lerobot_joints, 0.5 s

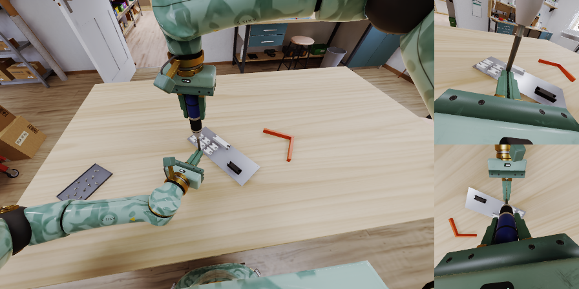R joints 129 5 -112 81 148 -92 109, 510 12 249, 1 0 -100, 25 97 0, 33. L joints 57 34 -94 116 -20 -68 -69, 502 17 74, 86 -47 -19, -47 -88 0, 2. Torso joints 251. Base. Camera 179 -9 520, 62 -8 -78, -12 -99 0
{"right_j1.pos": 129.4, "right_j2.pos": 4.8, "right_j3.pos": -112.1, "right_j4.pos": 81.1, "right_j5.pos": 148.3, "right_j6.pos": -91.9, "right_j7.pos": 108.9, "right_grip.pos": 30, "left_j1.pos": 57.2, "left_j2.pos": 34.5, "left_j3.pos": -94.2, "left_j4.pos": 116.4, "left_j5.pos": -19.7, "left_j6.pos": -67.6, "left_j7.pos": -68.8, "left_grip.pos": 2, "t1.pos": 251.3, "forward.pos": 0.0, "left.pos": 0.0, "turn_left.pos": 0.0}

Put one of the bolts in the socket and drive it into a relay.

{"right_j1.pos": 129.6, "right_j2.pos": 4.8, "right_j3.pos": -112.0, "right_j4.pos": 80.8, "right_j5.pos": 148.9, "right_j6.pos": -92.6, "right_j7.pos": 108.8, "right_grip.pos": 21, "left_j1.pos": 57.3, "left_j2.pos": 34.5, "left_j3.pos": -94.1, "left_j4.pos": 116.5, "left_j5.pos": -19.2, "left_j6.pos": -67.5, "left_j7.pos": -68.9, "left_grip.pos": 14, "t1.pos": 251.4, "forward.pos": 0.0, "left.pos": 0.2, "turn_left.pos": 0.0}
